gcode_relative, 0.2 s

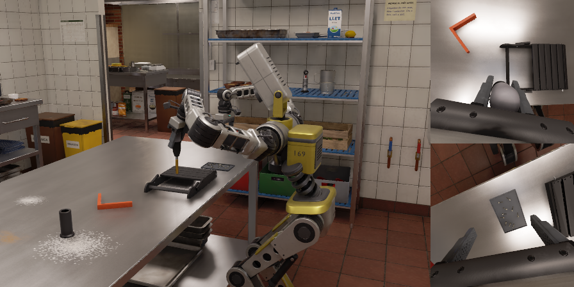R 385 -243 160, -1 -1 -100, 13 99 -1, 105. L 397 242 233, 42 -7 -91, -19 -98 -1, 34. Base. Camera -442 1716 653, 40 -89 -24, -91 -41 -1

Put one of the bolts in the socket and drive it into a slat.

T1 G91 G1 X18.6 Y7.3 Z-29.9 A0.0 B-0.1 C4.8 S105.3
T2 G91 G1 X-5.4 Y-46.4 Z-0.7 A0.0 B0.0 C0.0 S24.4
